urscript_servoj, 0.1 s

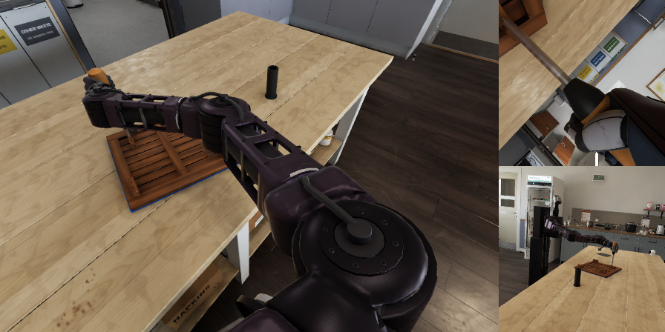R joints 73 30 -76 61 -1 -53 -12, 748 -288 945, 50 -86 -12, 83 51 -20, 0, tips 31 50 88, 17 31 69, 5 25 65, -7 21 62, -18 23 63. Torso joints 582. Base. Head -51 50. Camera 99 -62 1299, 41 -50 -77, -77 -63 0
servoj([1.2813, 0.5181, -1.3270, 1.0607, -0.0150, -0.9252, -0.2116])
rq_move(255)
set_thumb([0.031, 0.050, 0.088])
set_index([0.017, 0.031, 0.069])
set_middle([0.005, 0.025, 0.065])
set_ring([-0.007, 0.021, 0.062])
set_little([-0.018, 0.023, 0.063])
set_torso([0.582])
set_base([0.000, 0.000, 0.0000])
set_head([-0.8855, 0.8729])

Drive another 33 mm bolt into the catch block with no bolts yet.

servoj([1.2766, 0.5149, -1.3279, 1.0525, -0.0177, -0.9200, -0.2075])
set_thumb([0.029, 0.061, 0.082])
set_index([0.017, 0.036, 0.044])
set_middle([0.004, 0.038, 0.046])
set_ring([-0.008, 0.035, 0.042])
set_little([-0.019, 0.033, 0.036])
set_base([0.000, 0.000, 0.0004])
